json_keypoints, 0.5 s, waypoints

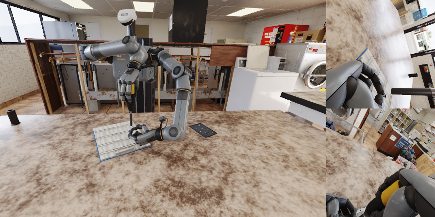R 553 221 1020, 6 -1 -100, 99 -9 6, 26, tips 17 27 123, 26 70 124, 6 70 123, -14 42 56. L 549 218 856, -50 -86 8, -71 47 52, 0, tips 17 -39 107, 24 -51 108, 6 -44 69, -13 -41 62. Base. Camera 1150 526 1245, -90 -23 -38, -26 97 2
{"right": {"points": [545.2, 222.5, 1140.0, 529.6, 223.5, 1018.8, 575.6, 219.2, 1021.6], "thumb": [17.0, 26.9, 122.9], "index": [25.6, 69.5, 124.3], "middle": [5.6, 69.9, 123.4], "ring": [-13.5, 42.4, 56.4]}, "left": {"points": [609.8, 321.0, 846.4, 542.2, 222.5, 861.4, 556.5, 213.1, 851.0], "thumb": [17.0, -39.0, 106.8], "index": [24.3, -51.0, 108.2], "middle": [5.6, -43.8, 68.9], "ring": [-13.2, -40.6, 61.7]}, "base": [0.0, 0.0, 0.000]}

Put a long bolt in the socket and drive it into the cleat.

{"right": {"points": [541.1, 225.2, 1138.9, 532.7, 225.6, 1018.1, 564.3, 222.6, 1020.1], "thumb": [20.3, 60.9, 108.9], "index": [24.6, 53.0, 120.1], "middle": [5.6, 52.2, 115.9], "ring": [-13.4, 42.5, 56.3]}, "left": {"points": [609.3, 320.9, 846.9, 541.7, 222.4, 861.8, 556.0, 213.0, 851.5], "thumb": [17.8, -39.3, 106.6], "index": [24.3, -49.4, 107.2], "middle": [5.6, -43.8, 69.6], "ring": [-13.2, -40.6, 61.6]}, "base": [0.0, 0.0, 0.001]}
